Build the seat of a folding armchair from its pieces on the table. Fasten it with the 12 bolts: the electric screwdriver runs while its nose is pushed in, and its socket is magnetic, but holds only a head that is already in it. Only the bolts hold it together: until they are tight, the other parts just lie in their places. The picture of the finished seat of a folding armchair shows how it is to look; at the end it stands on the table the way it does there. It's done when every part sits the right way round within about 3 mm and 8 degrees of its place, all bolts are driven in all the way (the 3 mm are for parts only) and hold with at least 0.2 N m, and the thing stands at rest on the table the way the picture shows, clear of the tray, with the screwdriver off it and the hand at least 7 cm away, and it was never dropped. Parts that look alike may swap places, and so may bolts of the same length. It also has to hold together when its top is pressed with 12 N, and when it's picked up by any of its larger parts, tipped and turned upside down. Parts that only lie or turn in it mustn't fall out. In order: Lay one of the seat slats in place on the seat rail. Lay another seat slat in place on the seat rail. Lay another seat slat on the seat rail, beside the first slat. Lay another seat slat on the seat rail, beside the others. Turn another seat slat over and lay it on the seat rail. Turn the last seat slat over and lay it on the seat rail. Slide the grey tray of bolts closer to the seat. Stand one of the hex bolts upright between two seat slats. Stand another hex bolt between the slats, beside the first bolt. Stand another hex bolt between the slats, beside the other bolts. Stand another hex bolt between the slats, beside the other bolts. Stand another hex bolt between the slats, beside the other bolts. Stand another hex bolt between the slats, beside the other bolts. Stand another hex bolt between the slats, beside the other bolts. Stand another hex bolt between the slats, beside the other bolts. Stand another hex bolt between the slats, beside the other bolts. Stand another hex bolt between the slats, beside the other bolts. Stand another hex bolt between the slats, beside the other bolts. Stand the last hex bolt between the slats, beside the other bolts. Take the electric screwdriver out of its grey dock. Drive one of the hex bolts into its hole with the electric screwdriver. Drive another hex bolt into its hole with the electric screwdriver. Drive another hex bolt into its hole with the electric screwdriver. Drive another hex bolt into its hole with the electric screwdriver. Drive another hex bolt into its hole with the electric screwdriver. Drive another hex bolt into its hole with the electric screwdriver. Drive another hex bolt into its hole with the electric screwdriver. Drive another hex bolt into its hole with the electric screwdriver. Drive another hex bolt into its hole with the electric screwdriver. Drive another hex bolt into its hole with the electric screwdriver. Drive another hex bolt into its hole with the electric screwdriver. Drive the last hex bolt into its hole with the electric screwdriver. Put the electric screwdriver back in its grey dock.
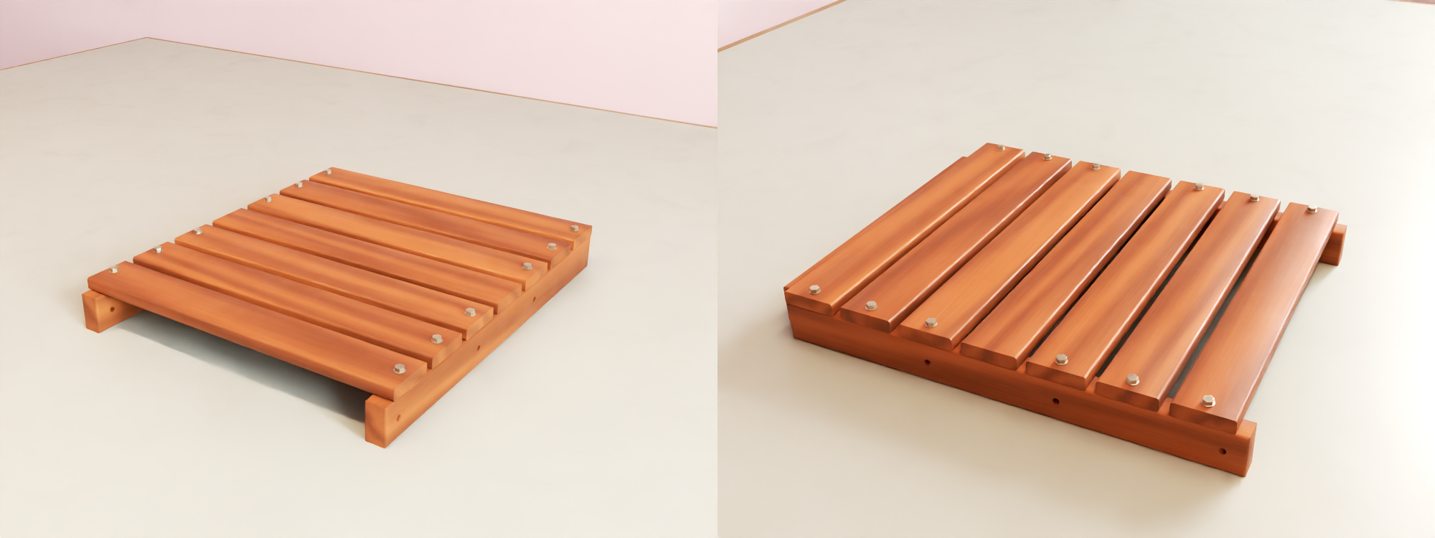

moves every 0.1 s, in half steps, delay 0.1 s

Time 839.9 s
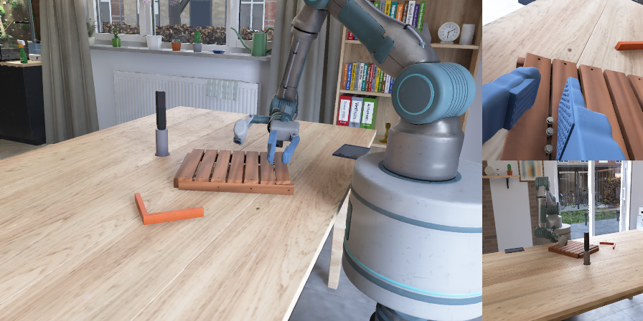C518 R523583508482538409402500519022e557471533

R540474528505518495500
R555480540507524496500
R571490553510530494500
R581500560510534492500
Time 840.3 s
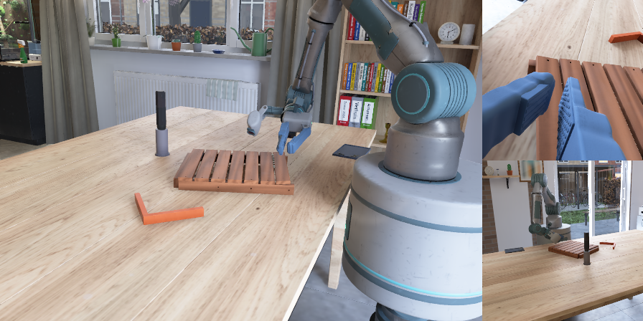C518 R533579516470543415406501534007e571464534

R584502563508538492500
R586502565508538494500
R586502565508538494500
R586502565508538494500
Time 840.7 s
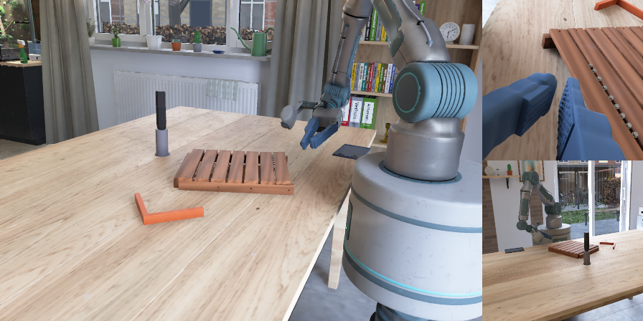C518 R552579530449549429420503560008e593461537

R584504563507538496500
R584506563505538497500
R584506565505538497500
R583506566505538497500
